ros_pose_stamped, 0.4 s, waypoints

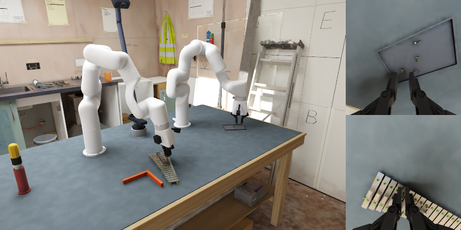R 410 -65 51, -2 20 -98, 100 10 0, 6. L 348 619 46, 2 0 -100, -86 -51 -2, 24. Camera 1304 -710 613, -75 58 -31, 61 79 -2
right_pose: {position: {x: 0.4099, y: -0.0650, z: 0.0508}, orientation: {x: -0.669, y: -0.736, z: -0.067, w: 0.075}}
right_gripper: {position: 0.0061}
left_pose: {position: {x: 0.3477, y: 0.6188, z: 0.0459}, orientation: {x: -0.869, y: 0.495, z: -0.009, w: 0.006}}
left_gripper: {position: 0.0240}

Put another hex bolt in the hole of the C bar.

right_pose: {position: {x: 0.4099, y: -0.0649, z: 0.0508}, orientation: {x: -0.669, y: -0.736, z: -0.067, w: 0.075}}
right_gripper: {position: 0.0002}
left_pose: {position: {x: 0.3478, y: 0.6200, z: 0.0431}, orientation: {x: -0.868, y: 0.496, z: -0.007, w: 0.009}}
